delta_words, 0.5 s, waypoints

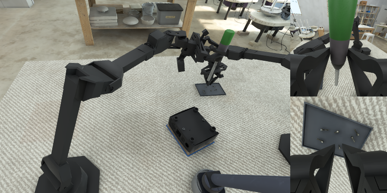R 383 588 669, 2 100 -3, -88 0 -47, 15. L 290 303 522, 98 17 -4, -4 -1 -100, 32. Camera 625, 3 73 68, 100 -5 0

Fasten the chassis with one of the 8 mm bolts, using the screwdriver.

R down 18 cw 1 close 5 L down 1 tipaway 0 close 4
